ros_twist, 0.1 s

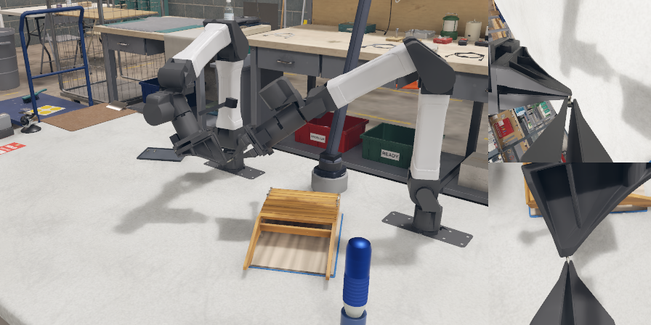R 287 -134 141, -3 54 -84, 83 48 28, 1. L 271 -111 149, 55 -62 -56, -9 63 -77, 6. Camera 1151 657 618, -71 -59 -38, -64 77 -2

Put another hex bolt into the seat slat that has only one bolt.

right_twist: {linear: {x: 0.000, y: 0.000, z: 0.000}, angular: {x: 0.00, y: 0.00, z: 0.00}}
right_gripper: {position: 0.016}
left_twist: {linear: {x: 0.000, y: 0.000, z: 0.000}, angular: {x: 0.00, y: 0.00, z: 0.00}}
left_gripper: {position: 0.002}
